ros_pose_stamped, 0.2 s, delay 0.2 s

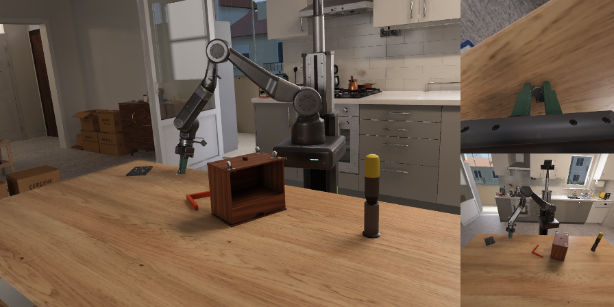R 216 -572 16, 22 -15 -96, 58 82 1, 17. Base. Camera 1688 466 503, -86 -45 -23, -45 89 -7
pose: {position: {x: 0.2162, y: -0.5718, z: 0.0163}, orientation: {x: 0.301, y: 0.944, z: -0.038, w: 0.129}}
gripper: {position: 0.0175}
base: {forward: 0.0000, left: 0.0000, turn_left: 0.000}

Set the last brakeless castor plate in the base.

pose: {position: {x: 0.2179, y: -0.5712, z: 0.0263}, orientation: {x: 0.271, y: 0.957, z: -0.017, w: 0.098}}
gripper: {position: 0.0150}
